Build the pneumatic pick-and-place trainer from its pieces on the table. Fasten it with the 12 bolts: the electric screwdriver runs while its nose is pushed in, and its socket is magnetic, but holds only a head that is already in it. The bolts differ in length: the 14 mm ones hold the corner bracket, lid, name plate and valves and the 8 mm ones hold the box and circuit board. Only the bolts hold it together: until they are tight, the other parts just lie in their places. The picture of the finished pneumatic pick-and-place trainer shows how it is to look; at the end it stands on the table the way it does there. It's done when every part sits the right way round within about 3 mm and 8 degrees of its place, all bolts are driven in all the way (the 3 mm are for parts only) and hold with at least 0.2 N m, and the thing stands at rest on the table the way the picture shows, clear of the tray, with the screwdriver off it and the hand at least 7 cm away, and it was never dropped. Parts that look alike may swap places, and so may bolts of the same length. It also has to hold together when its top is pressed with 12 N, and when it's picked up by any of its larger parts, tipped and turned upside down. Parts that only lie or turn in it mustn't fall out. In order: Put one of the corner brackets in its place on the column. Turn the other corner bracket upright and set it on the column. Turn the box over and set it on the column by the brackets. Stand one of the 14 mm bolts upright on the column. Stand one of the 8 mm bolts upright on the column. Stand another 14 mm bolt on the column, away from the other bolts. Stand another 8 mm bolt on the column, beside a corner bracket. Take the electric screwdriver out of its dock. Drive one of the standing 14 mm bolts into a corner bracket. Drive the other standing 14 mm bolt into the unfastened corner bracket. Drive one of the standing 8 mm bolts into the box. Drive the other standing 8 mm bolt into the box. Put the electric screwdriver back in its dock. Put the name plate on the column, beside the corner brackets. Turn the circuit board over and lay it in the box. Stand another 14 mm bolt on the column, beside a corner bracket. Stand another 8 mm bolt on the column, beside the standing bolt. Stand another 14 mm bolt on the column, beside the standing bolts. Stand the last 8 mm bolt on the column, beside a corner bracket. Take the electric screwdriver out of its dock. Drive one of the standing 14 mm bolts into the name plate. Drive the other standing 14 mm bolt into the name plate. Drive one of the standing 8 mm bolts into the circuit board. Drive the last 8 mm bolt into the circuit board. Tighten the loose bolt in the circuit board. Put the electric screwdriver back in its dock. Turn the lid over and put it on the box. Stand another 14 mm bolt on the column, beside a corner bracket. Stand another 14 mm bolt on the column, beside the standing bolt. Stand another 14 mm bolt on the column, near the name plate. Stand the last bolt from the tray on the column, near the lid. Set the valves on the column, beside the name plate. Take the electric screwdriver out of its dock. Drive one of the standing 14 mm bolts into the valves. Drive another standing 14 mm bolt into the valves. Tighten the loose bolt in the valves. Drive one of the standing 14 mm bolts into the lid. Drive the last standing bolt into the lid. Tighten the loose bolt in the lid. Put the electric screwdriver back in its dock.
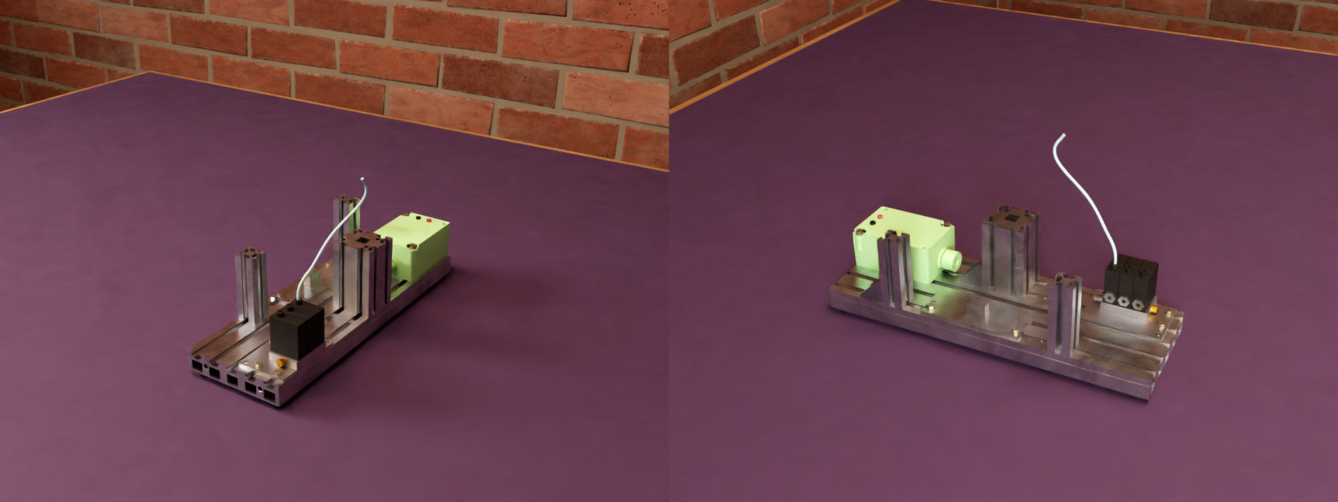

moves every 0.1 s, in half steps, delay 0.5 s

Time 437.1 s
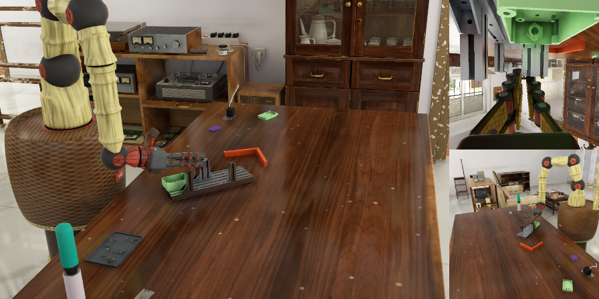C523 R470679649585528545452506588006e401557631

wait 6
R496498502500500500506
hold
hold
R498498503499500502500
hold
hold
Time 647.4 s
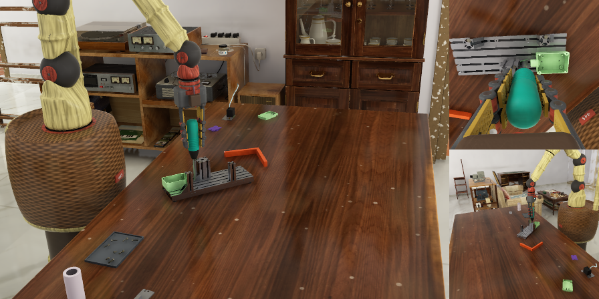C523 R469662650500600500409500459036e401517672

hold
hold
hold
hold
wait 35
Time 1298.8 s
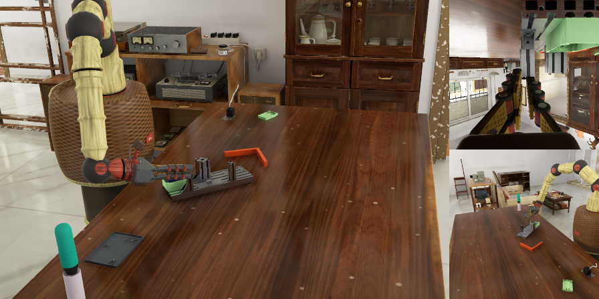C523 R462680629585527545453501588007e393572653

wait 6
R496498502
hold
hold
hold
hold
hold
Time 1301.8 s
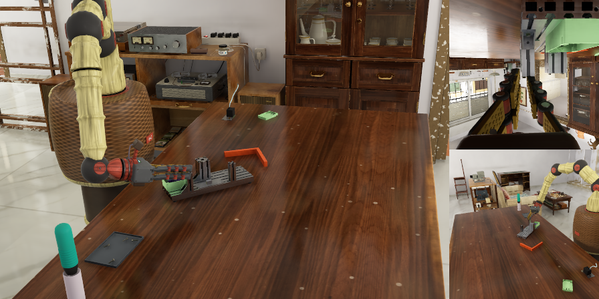C523 R461680628585528545453501588012e393572653

hold
hold
hold
hold
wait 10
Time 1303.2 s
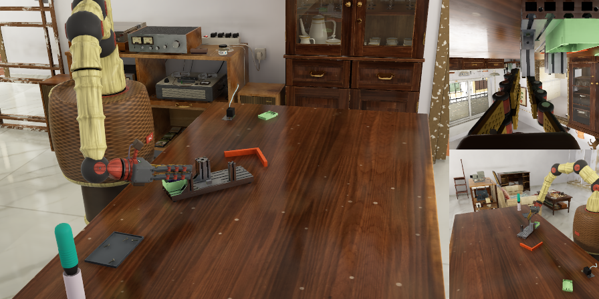C523 R461680628585528545453501588012e393572653

hold
hold
hold
hold
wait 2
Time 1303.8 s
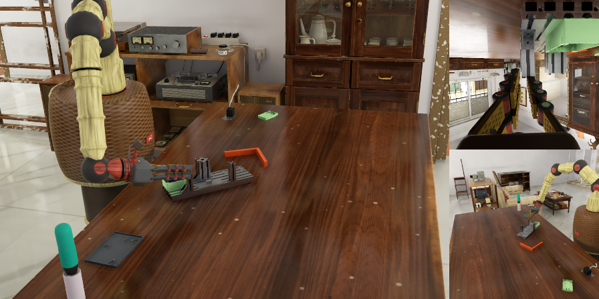C523 R461680628585528545453501588012e393572653

hold
hold
hold
hold
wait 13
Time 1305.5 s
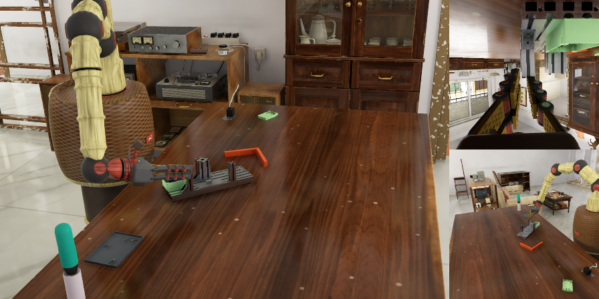C523 R461680628585528545453501588012e393572653

hold
hold
hold
hold
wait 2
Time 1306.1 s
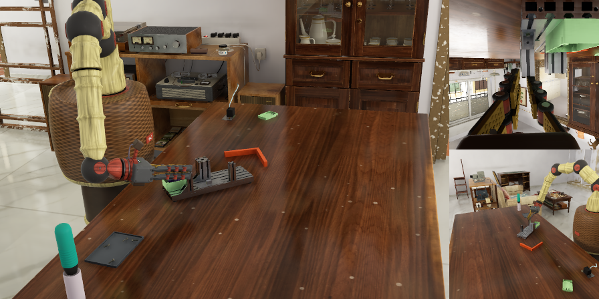C523 R461680628585528545453501588012e393572653

hold
hold
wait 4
R498496503
R497488498
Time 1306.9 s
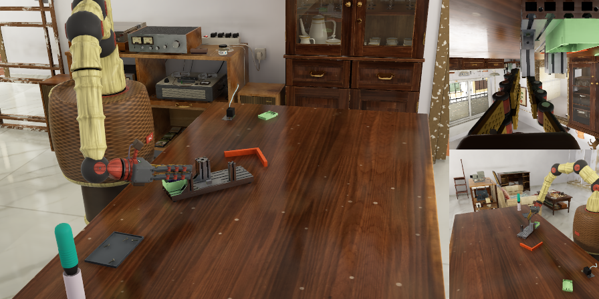C523 R461680628585528545453501588012e393572653

R493474493500500500540
R494460491500500500540
R495454497500500500540
R499464502500500500540
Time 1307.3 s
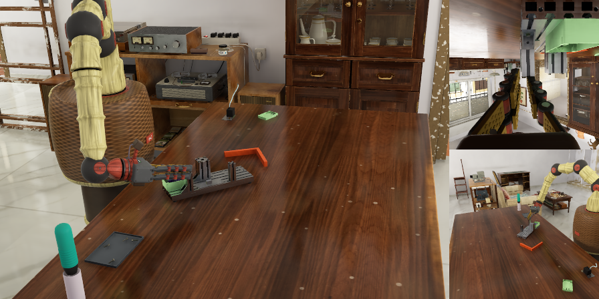C523 R461680628585528545453501588012e393572653

R499482504500500500540
hold
R499498502
hold
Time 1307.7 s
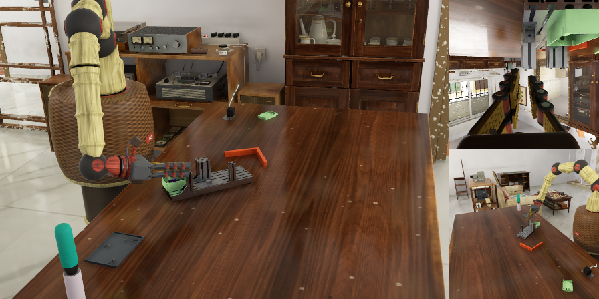C523 R460674627585528545453500588018e392567654

hold
hold
hold
hold
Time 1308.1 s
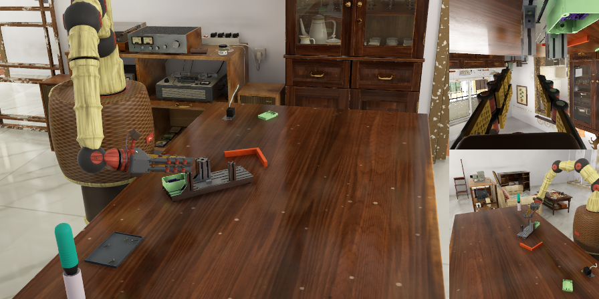C523 R460672627585528545453500588053e392566655

hold
hold
hold
hold
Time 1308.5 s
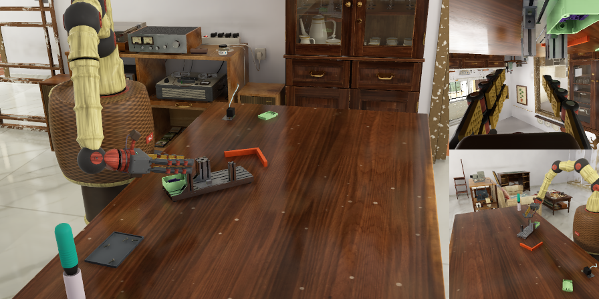C523 R460672627585528545453500588058e392566655

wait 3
B500497500
B500491500
B500482500
B500472500
B500464500
B501457500
B501451500
B501446500
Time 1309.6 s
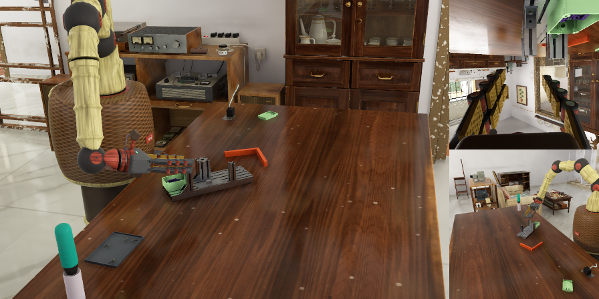C523 R460672625585528545453500588058e391566651

B500443500
B500443500
B501444500
R499496504 B501446500
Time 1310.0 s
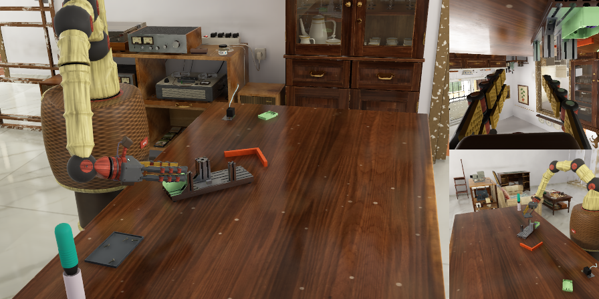C523 R454672607585528545453500588058e386566635

B500450501
B500456501
B501464500
B501472500
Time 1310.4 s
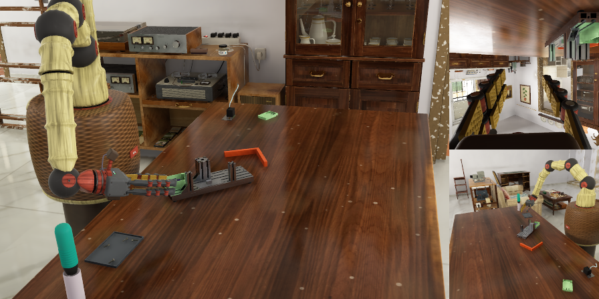C523 R448672587585528545453500588058e379566613

B500481500
B500491500
hold
hold
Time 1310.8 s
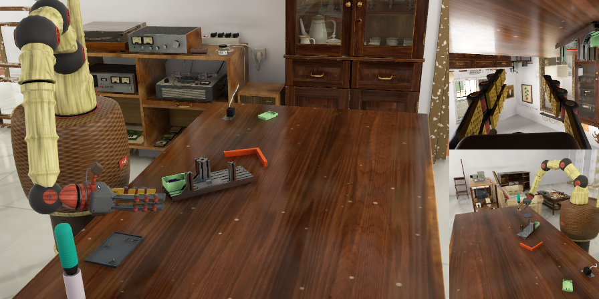C523 R443672567585528545453500588058e374565596

hold
hold
hold
hold
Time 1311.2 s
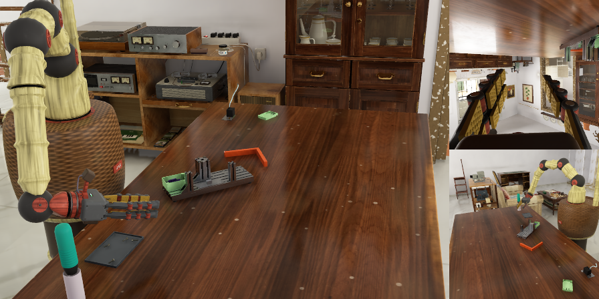C523 R442672562585528545453500588058e373565591

hold
hold
hold
hold
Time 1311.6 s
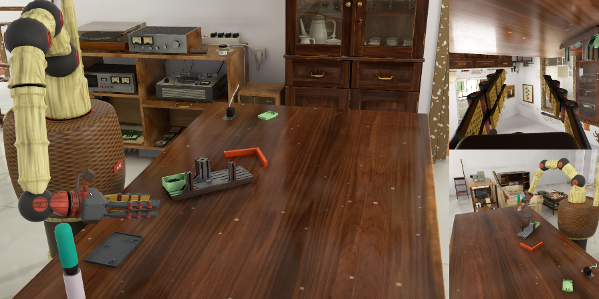C523 R442672563585528545453500588058e373566591

hold
hold
hold
hold
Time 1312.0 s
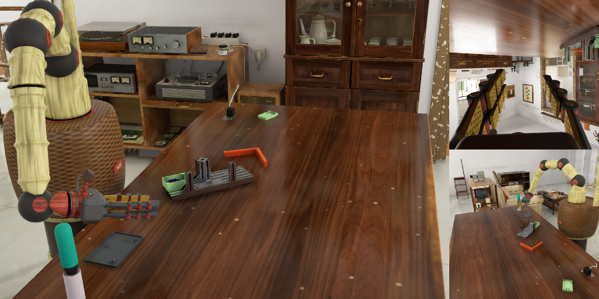C523 R442672563585528545453500588058e373566591

R493490493493496503500
R484482480483488511500
R474468459472480520500
R467456445462472528500
R460446430455466532500
R456442425451464535500
R453442423448464535500
R451444425447462537500
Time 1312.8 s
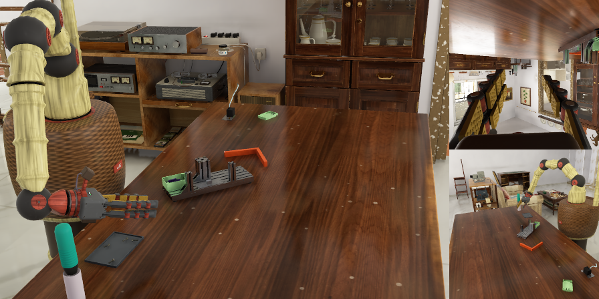C523 R440670560581535547448504585058e373561592

R453442423449462538500
R454440421450462536500
R454440421450462536500
R450442424448464535500
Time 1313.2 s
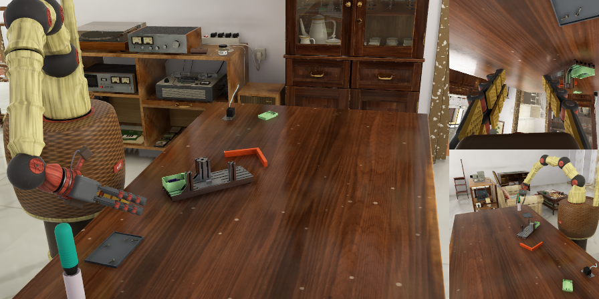C523 R432660545558566547428515568058e376548596

R449444421451466535500
R449446418456468531500
R454462417468478522500
R458482422485490512500
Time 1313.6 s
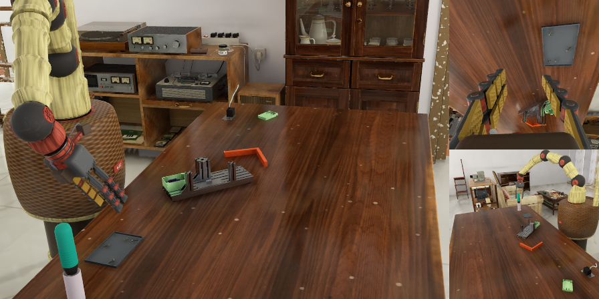C523 R422648527524593527408513537058e380539602

R469508446
R485524476
R498520499
R501506510497500501500
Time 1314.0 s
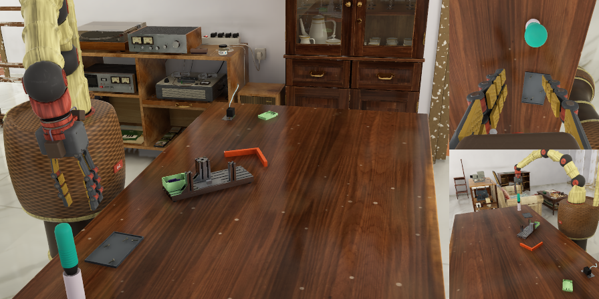C523 R412637511502600501401502514058e382534605

hold
R498496503
hold
hold
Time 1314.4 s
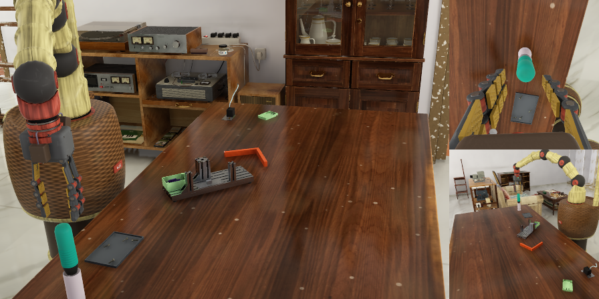C523 R409641503500600500401500513058e381540600

hold
hold
hold
hold
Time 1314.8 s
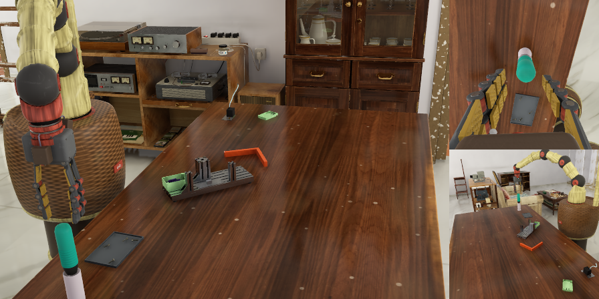C523 R409641503500600499401500513058e381539601

hold
hold
hold
hold
